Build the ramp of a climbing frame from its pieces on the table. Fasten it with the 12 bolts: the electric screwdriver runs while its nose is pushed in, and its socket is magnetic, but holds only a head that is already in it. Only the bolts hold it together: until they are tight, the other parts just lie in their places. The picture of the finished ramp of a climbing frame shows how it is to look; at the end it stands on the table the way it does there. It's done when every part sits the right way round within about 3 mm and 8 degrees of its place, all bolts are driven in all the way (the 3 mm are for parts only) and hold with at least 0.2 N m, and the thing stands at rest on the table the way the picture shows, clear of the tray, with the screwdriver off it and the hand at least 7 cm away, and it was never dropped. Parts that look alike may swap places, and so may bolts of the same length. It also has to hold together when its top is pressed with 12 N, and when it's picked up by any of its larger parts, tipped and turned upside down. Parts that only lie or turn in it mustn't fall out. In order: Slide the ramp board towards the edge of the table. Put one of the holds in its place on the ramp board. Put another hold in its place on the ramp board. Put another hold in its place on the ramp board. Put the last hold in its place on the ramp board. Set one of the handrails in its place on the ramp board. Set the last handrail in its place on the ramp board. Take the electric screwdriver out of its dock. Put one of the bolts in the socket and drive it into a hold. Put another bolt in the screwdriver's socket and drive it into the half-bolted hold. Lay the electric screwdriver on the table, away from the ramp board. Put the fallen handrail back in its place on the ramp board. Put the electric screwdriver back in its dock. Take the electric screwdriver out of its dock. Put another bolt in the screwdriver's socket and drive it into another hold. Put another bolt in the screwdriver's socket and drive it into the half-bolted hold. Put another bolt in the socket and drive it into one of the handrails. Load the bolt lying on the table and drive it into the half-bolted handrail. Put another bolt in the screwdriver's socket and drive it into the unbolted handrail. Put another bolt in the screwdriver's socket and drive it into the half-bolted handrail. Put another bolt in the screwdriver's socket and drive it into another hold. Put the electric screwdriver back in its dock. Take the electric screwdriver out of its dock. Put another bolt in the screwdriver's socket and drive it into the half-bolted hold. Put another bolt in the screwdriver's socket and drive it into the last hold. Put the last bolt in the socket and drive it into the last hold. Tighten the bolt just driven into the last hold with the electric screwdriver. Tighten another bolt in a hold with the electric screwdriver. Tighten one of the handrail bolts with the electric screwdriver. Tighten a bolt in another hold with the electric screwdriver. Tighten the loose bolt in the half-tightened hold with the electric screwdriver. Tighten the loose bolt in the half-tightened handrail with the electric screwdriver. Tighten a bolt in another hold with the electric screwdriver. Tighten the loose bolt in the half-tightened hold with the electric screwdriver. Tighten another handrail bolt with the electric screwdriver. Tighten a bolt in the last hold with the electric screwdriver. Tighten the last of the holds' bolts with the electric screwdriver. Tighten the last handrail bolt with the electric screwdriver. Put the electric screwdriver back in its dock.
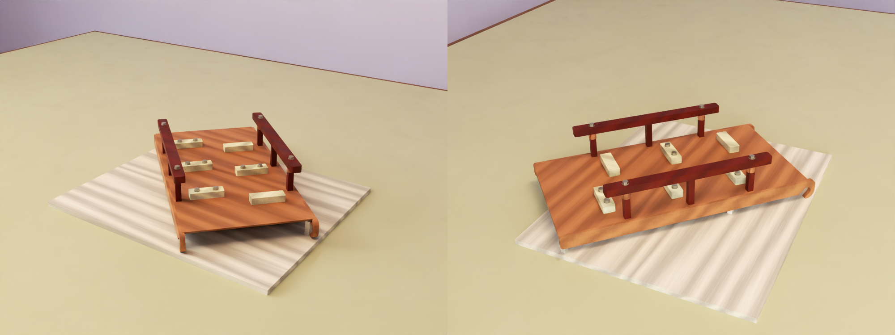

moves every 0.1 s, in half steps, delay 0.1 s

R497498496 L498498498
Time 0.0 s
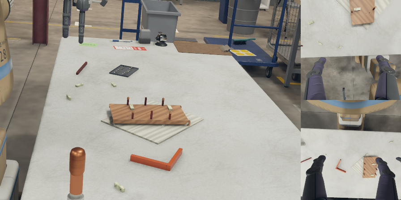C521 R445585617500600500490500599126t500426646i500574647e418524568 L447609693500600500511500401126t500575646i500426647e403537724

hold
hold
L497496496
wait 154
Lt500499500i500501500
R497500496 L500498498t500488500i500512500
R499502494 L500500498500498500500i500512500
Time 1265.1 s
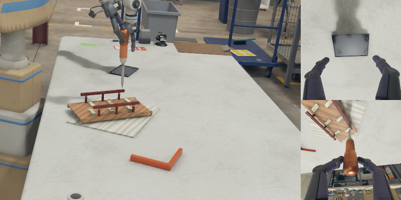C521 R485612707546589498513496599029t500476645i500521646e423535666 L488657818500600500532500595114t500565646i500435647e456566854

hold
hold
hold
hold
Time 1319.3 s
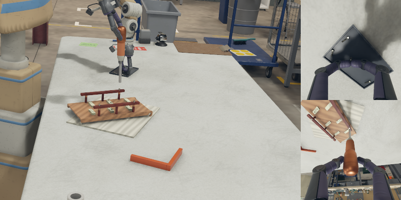C521 R482610708546589498513496599029t500476645i500522646e422534666 L486683814501600500451501587000t500508627i500493627e456583847

Lt500495498i500508496
L496502499t500494498i500510495
hold
L498504498
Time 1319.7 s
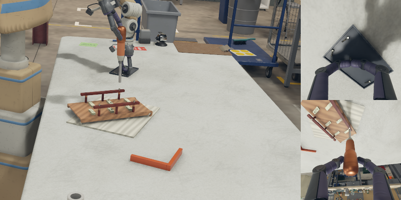C521 R482610708546589498513496599029t500476645i500522646e422534666 L486682814501600500451501587000t500508627i500493628e456583848

Lt500494497
L496502499
L496498499
L496492499
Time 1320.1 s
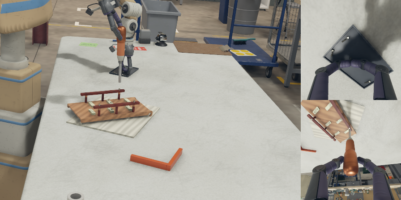C521 R482610708546589498513496599029t500476645i500522646e422534667 L486682814501600500451501587000t500507627i500493628e456583847

L496488499
L496486499i500510494
Re500496500 L498486498
R492496500504498499500 L497480496500498500500
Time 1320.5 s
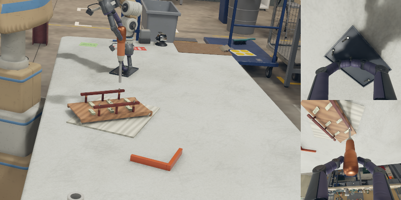C521 R482610708546589498513496599029t500476645i500522646e422534666 L486681814501600500452501587000t500507628i500494629e456582848

R489496504512496498500 L497470493500494500500
R485496509518492497500 L494464481498486502500
R483496509523490494500 L495460462497474505500
R482498514529488492500 L494466446494462509500
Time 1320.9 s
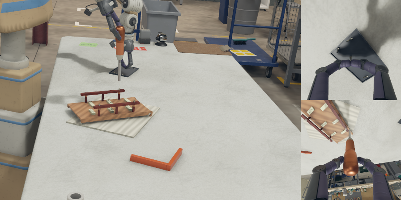C521 R481610710548588507509487599029t500476645i500522646e421535661 L486675811500600499445501584000t500507628i500494629e456580848

R480502514531488492500 L492478434487452517500
R480504514531488490500 L491486430480444522500
R481506516530490488500 L491488430472440526500e504512479
R479510518530490488500 L490488427466438527500
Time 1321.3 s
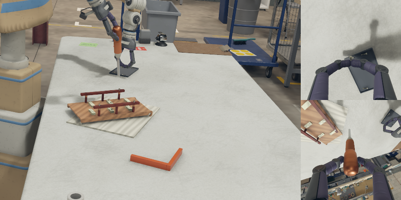C521 R477611713552581529499467594029t500476645i500522646e418541648 L484672798490599487420500560000t500507628i500494629e458581843

R477512521530488488500 L490492427462440527500
R478516523532488486500e472566448 L490496427462444526500
R480518522532490486500 L491496429461450522500i500510493e480540514
R482522522528492487500 L491496429459462522500
